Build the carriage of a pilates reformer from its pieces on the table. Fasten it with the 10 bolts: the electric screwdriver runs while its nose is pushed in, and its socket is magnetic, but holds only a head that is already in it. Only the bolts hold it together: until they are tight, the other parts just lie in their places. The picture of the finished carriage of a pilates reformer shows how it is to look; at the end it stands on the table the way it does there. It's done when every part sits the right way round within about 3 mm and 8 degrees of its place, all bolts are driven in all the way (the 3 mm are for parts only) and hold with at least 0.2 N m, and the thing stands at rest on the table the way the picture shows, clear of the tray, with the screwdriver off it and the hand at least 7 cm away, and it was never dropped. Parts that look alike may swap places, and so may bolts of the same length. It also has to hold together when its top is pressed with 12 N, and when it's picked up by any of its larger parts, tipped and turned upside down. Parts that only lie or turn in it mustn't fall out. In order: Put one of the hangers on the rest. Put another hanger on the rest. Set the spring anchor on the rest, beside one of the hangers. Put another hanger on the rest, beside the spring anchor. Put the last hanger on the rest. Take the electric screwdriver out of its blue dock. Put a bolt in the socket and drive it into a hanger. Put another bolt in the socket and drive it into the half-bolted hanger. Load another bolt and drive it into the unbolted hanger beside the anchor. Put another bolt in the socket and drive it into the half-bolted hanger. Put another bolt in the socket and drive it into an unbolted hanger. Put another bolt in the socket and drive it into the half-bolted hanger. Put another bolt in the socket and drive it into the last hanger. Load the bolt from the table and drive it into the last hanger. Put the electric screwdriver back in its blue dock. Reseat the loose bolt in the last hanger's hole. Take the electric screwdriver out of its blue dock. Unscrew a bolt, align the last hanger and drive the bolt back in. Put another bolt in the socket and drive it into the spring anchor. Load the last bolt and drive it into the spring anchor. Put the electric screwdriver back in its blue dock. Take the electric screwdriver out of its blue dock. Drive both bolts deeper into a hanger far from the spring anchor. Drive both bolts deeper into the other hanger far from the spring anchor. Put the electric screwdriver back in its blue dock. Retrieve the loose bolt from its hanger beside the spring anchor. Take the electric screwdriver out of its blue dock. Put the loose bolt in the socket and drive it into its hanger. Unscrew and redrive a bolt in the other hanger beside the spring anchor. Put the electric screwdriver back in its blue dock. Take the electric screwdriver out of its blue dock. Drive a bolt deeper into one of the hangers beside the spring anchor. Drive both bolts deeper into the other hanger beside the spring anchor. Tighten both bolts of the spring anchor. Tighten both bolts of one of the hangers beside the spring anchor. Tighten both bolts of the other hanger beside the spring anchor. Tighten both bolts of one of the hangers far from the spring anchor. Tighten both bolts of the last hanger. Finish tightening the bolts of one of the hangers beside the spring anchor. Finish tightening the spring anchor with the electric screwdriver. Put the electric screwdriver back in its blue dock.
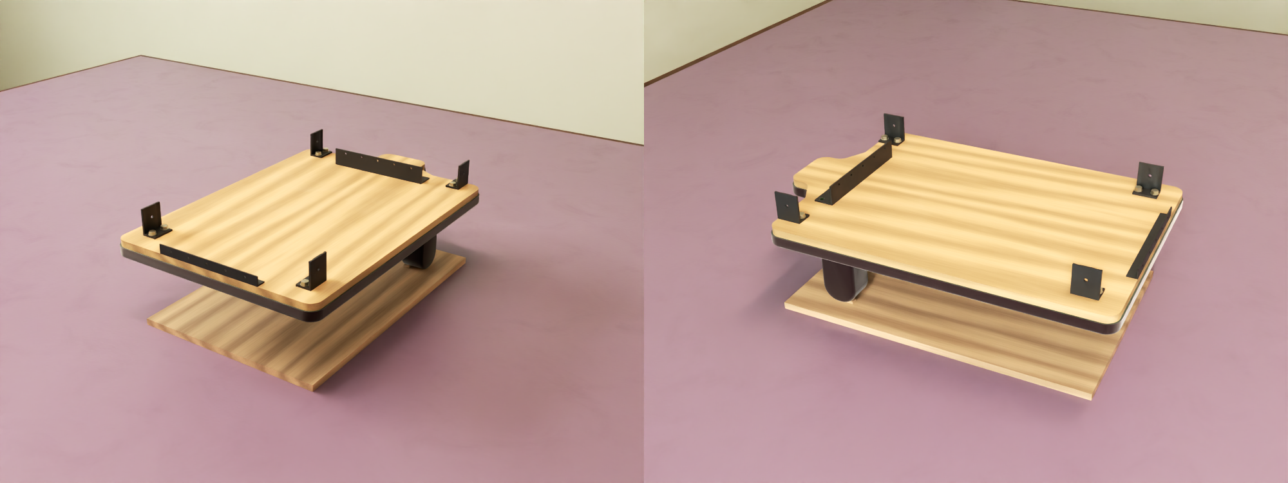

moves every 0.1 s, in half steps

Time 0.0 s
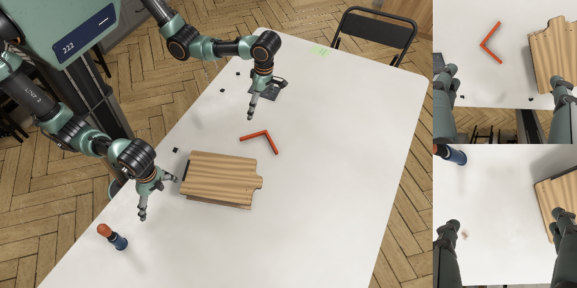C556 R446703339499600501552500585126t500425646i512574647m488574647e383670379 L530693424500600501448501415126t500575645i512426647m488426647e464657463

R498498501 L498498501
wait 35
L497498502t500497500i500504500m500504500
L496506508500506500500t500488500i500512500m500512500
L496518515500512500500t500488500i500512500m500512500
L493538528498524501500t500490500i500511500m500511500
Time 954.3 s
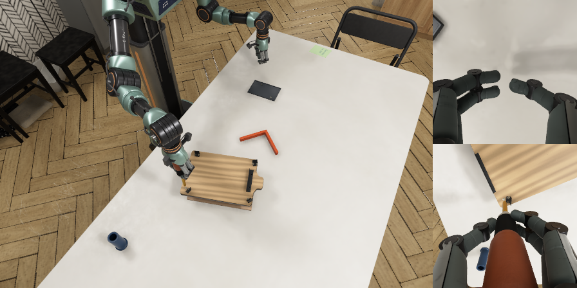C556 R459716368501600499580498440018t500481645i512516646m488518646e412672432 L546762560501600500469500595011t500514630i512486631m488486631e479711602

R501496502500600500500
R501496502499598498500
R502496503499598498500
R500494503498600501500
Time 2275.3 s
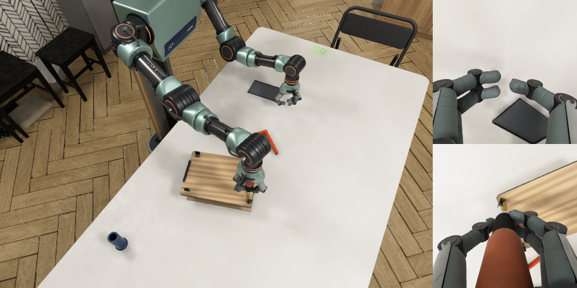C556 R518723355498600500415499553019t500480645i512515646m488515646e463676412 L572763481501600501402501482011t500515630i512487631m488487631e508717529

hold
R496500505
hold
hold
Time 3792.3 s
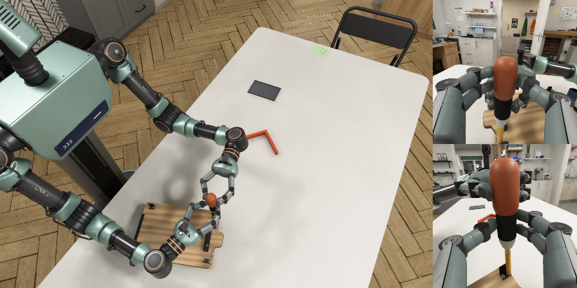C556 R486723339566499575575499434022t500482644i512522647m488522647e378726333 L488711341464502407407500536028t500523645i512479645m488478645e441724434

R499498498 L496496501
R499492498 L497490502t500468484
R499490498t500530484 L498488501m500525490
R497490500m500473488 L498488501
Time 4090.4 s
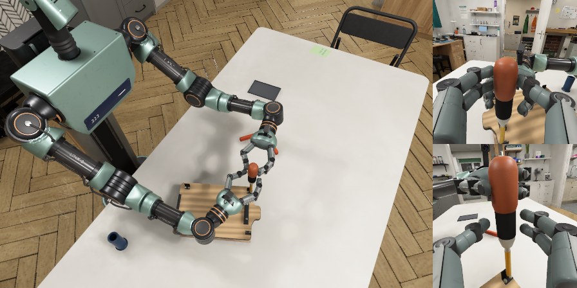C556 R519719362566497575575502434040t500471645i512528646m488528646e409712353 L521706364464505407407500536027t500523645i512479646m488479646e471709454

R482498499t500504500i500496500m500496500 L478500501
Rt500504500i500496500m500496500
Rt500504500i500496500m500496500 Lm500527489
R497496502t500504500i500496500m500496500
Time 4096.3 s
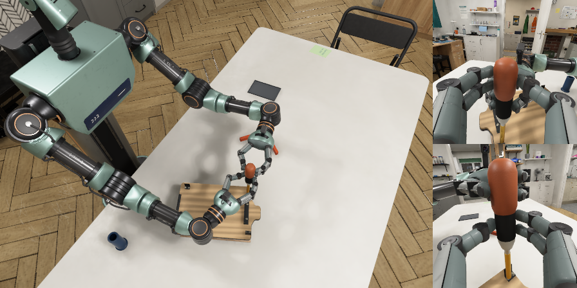C556 R517719362566497575575502434023t500481644i512520646m488521646e407714354 L519707364464505407407500536027t500523645i512479646m488479646e470711455

L496498508
R496498505 L498498507
R497498502 L498498504
R496500501 L497500502
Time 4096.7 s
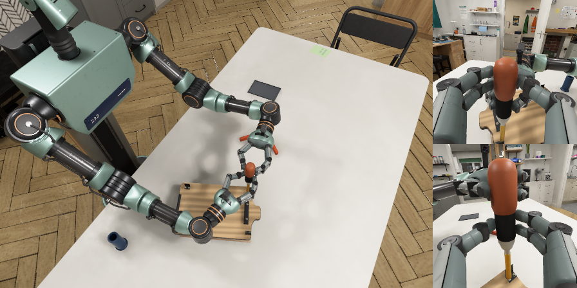C556 R517719362566497575575502434023t500481644i512520646m488520646e407714354 L519707365464505407407500536027t500523645i512479646m488479646e469712456

R496500501
R496500501 L496500501
R496500501 L497500500
R496502501 L498502501
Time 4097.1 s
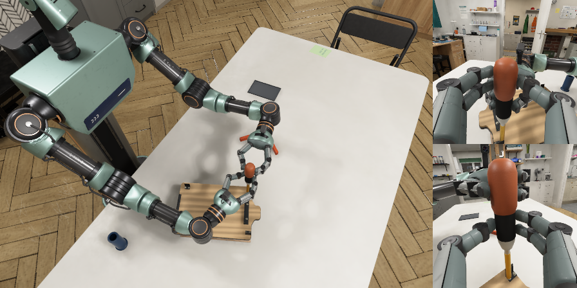C556 R517720362566497575575502434023t500481644i512520646m488520646e407715354 L519708365464505407407500536027t500523645i512479646m488479646e469712456

R495502504
R495502504i500474489 L497502502
R497502502 L497502502
R497504502 L497504502
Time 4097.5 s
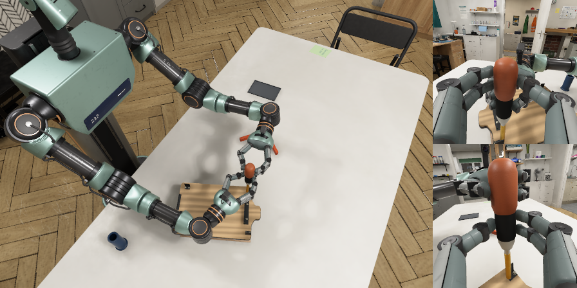C556 R517720363566497575575502434023t500481644i512520646m488521646e407715354 L519708365464504407407500536027t500523645i512479646m488479646e469712456

R498508501 L497508500
R498512501 L499510498
R498512501 L499512498
hold
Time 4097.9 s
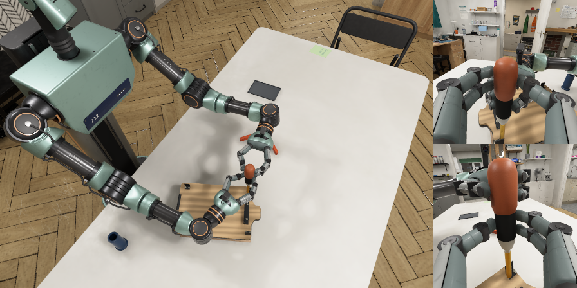C556 R517722363566497575575501434023t500481644i512521646m488521646e408714354 L519710365464504407407500536027t500523645i512479646m488479646e469712456

R498502501 L497500500i500525490m500526489
R497496500t500529485i500473488m500473488 L497494500t500467483m500525490
R497494500 L497492500
R497494500 L496492498
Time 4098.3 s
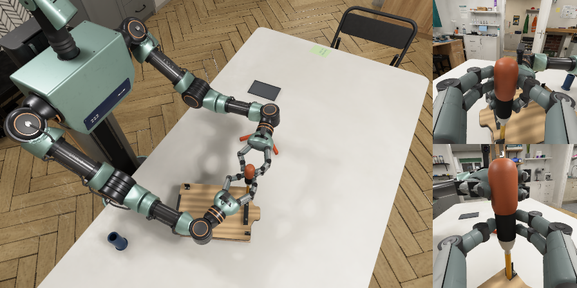C556 R517722362566497575575502434023t500481644i512521646m488521646e407714354 L519710365464505407407500536027t500524645i512479645m488479646e469712455

R496492501 L496490501t500467483
hold
hold
Rt500529485 L496494501
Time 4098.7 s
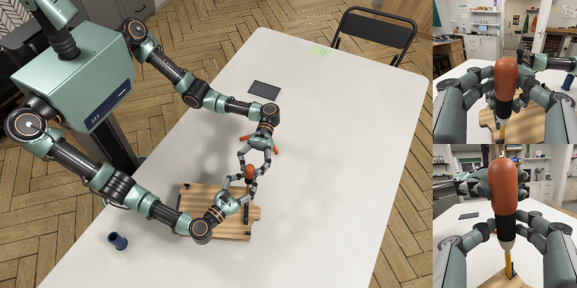C556 R517721362566497575575502434023t500481644i512521646m488521646e407715354 L519709365464505407407500536027t500523645i512479646m488479646e469712456

hold
hold
hold
hold
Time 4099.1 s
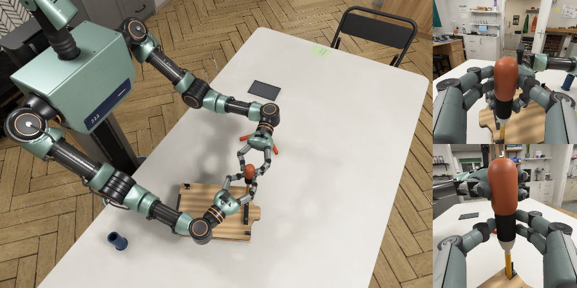C556 R517721362566497575575502434023t500481644i512521646m488521646e407715354 L519709365464505407407500536027t500523645i512479646m488479646e469712456

hold
R497498502500498500500t500518492i500483494m500483494 L497496502500498500500
R498498501500492500500t500503499i500497499m500497499 L497494502500492500500
R498496501500488500500t500499500i500501500m500501500 L497494502500490500500
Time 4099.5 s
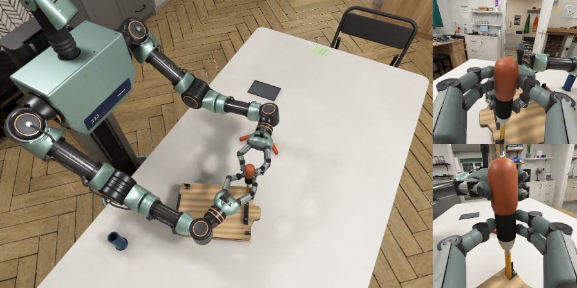C556 R517721362565497576576502435024t500480644i512521646m488521646e408713353 L519709365466505406406500534027t500523645i512479646m488479646e468713456

R498494501500490500500t500498500i500503500m500503500 L496492501m500526489
R497494502t500497500i500503500m500503500 L496492501500498500500
Rt500494500i500506500m500506500 L496492501
R496494501t500492500i500506500m500506500 L496492501
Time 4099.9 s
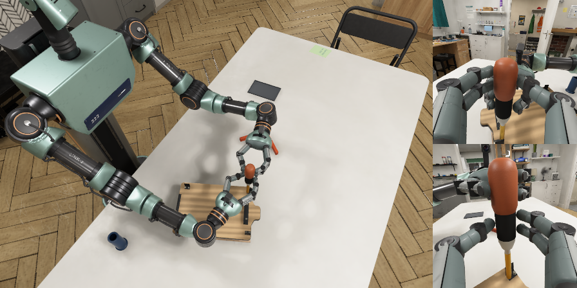C556 R517721362561497579579502439032t500476645i512525646m488525646e410710351 L519709365469505405405500531027t500523644i512479646m488479646e467715457

Rt500493500
R497494500t500496501 L498496501
R498494501 L500496503
R497492502 L500494503
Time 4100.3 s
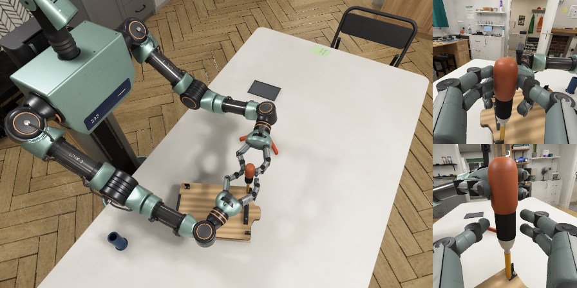C556 R517721362561497579579502439043t500469645i512529646m488530646e411710351 L519708365469505405405500531027t500523644i512479646m488479646e467715457

R497492502 L497492502
R496492501499502498500 L496490501
R496492501499504498500 L497490500499504498500
R495492504500508500500 L498490501499508498500
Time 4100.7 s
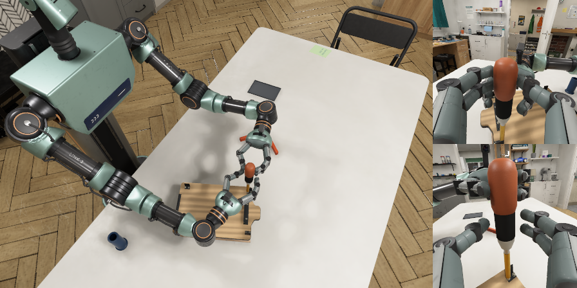C556 R517719362562497578578501438043t500469645i512530646m488530646e410711352 L519707365469505405405500532027t500523644i512479646m488479646e467714457

R495492504500508500500 L498490501500508500500
R497492502500508500500 L498492501500506500500
L496494501500504500500
hold
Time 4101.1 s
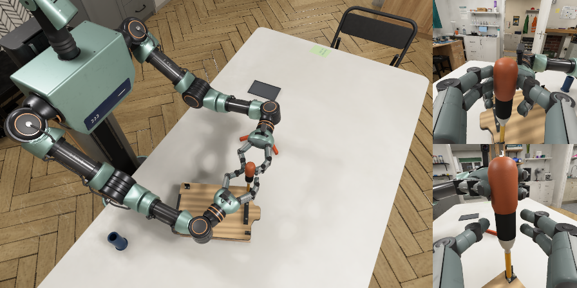C556 R517719363566498575575501434043t500469645i512530646m488530646e407715354 L519706365464505407407500536027t500523644i512479646m488479646e470712456

L497496500
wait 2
R496496501 Lt500468484
L497496502
hold
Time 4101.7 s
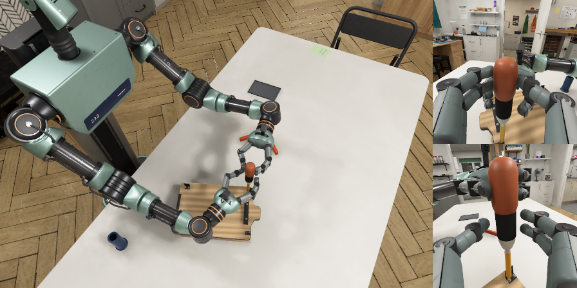C556 R517718362566498575575501434043t500469645i512530646m488530646e407715354 L519706365464505407407500536027t500523644i512479646m488479646e470712455

hold
hold
hold
hold
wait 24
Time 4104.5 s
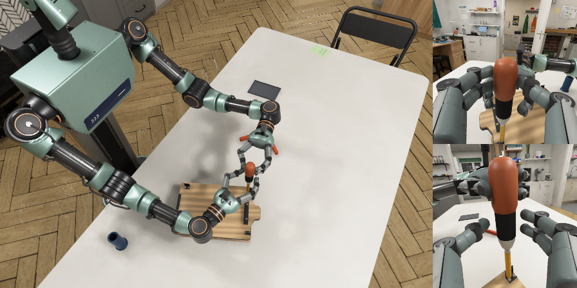C556 R517718362566498575575501434043t500469645i512530646m488530646e407715354 L519706365464505407407500536027t500523644i512479646m488479646e470712456

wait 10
Lm500527489
hold
hold
hold
hold
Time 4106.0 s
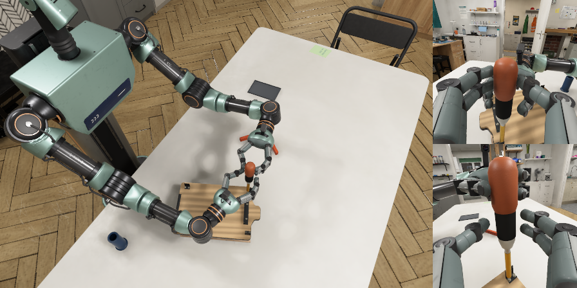C556 R517718362566498575575501434043t500469645i512530646m488530646e407715354 L519706365464505407407500536027t500523644i512479646m488479646e470712456

hold
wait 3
R498496501t500496500i500504500m500504500
R498492501t500494500i500506500m500506500 L497492502
R498486501t500494500i500506500 L497486502
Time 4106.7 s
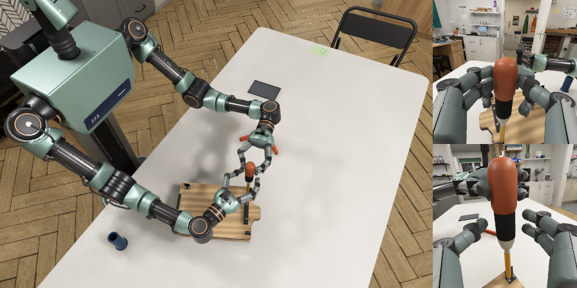C556 R517718362566498575575501434051t500465645i512533646m488533646e407715354 L519705365464505407407500536027t500523644i512479646m488479647e470712456

R497476502 L497474502
R497468502 L497464502
R497462502 L497458502
R497460502 L498460501
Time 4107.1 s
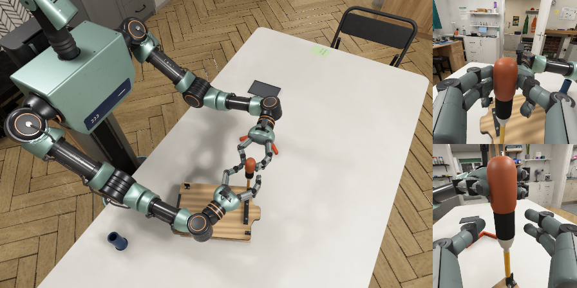C556 R517712363566498575575501434055t500463645i512536646m488535646e407715355 L519699365464505407407500536027t500523644i512478646m488479646e470711456

R497466502 L497468500
R496478501 L497480500
R496488501 L497488500
hold
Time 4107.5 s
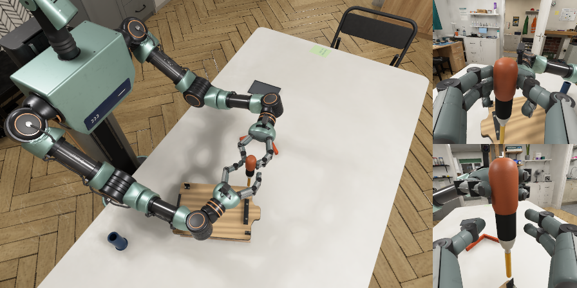C556 R517708363566498575575501434055t500463645i512536646m488535646e407715355 L519696365464505407407500536027t500523644i512478646m488479646e471710455

hold
R497498502
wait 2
B498497500
B490489500
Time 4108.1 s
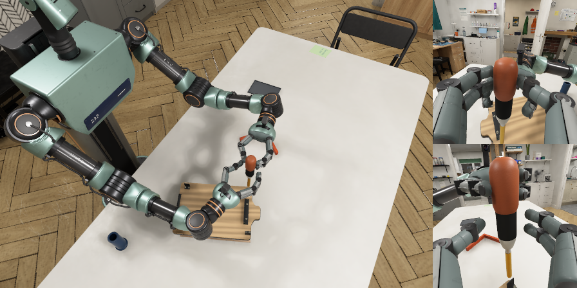C556 R517708363566498575575501434055t500463645i512536646m488535646e407715355 L519696365464505407407500536027t500523644i512478646m488479646e471710455

B480480500
B475474500
B478477500
B488487500
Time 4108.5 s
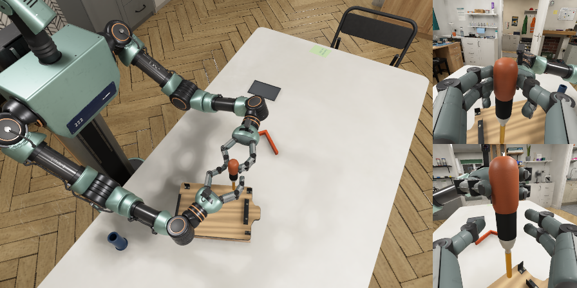C556 R502707359566497575575501434055t500463645i512536646m488535646e395715351 L504694361464505407407501536027t500523644i512478646m488479647e459710452

hold
Lm500527488
hold
hold
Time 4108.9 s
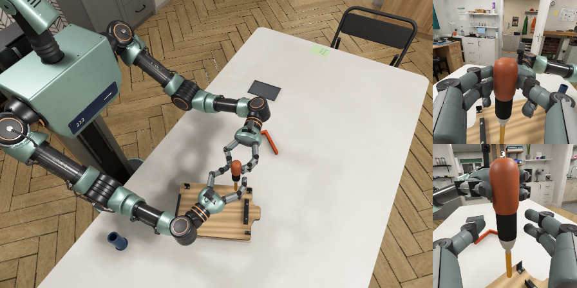C556 R505709359566498575575502434055t500463645i512536646m488535646e394714351 L508696361464504407407500536027t500523644i512478646m488479646e458710451

hold
hold
hold
hold
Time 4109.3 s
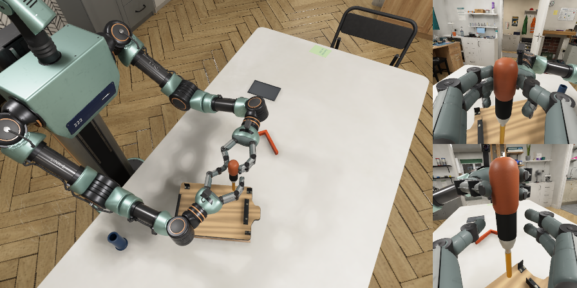C556 R503708359566498575575501434055t500463645i512536646m488535646e394715351 L506696361464505407407500536027t500523644i512478646m488479646e458710451

hold
hold
hold
R490498503 L490496503
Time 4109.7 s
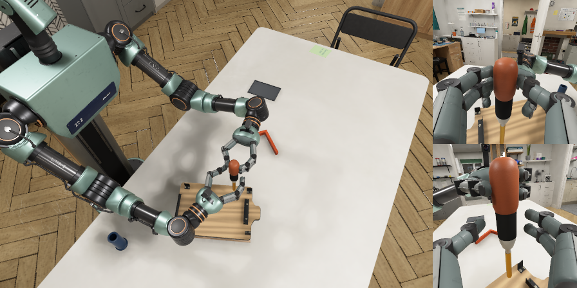C556 R504708359566498575575501434055t500463645i512536646m488535646e394715351 L506695361464505407407500536027t500523644i512478646m488479646e458710451

R480498507 L484498505
R464500509 L466500508
R447502512 L447502512
R426504515 L426504515
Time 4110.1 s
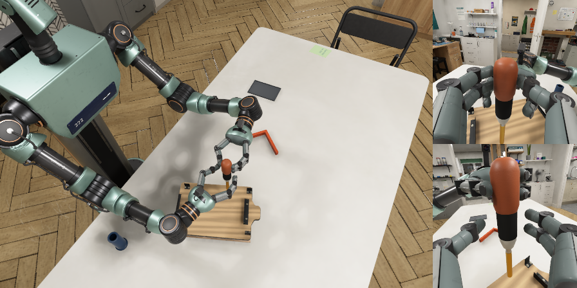C556 R496709361566498575575501434055t500463645i512536646m488535646e389720353 L499696363464505407407500536027t500523644i512478646m488479646e453715453

R413504517499500498500 L413506517
R406506517 L405508520501500502500
R404506519500500500500 L405508520
R407506519 L410506517
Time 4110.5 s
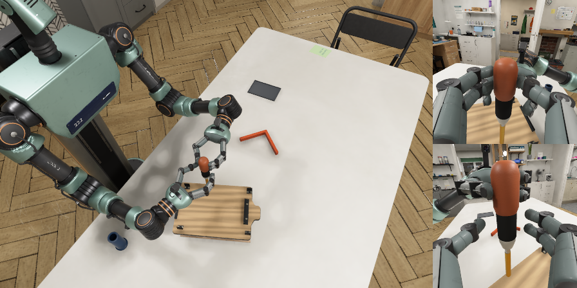C556 R477710364567498574574501433055t500463645i512536646m488535646e373730359 L480698366465505407406499535027t500523644i512478646m488479646e440726457

R410508517 L412506515
R421510514502498499500 L421506514
R435512513 L436506510
R456512510 L454506509
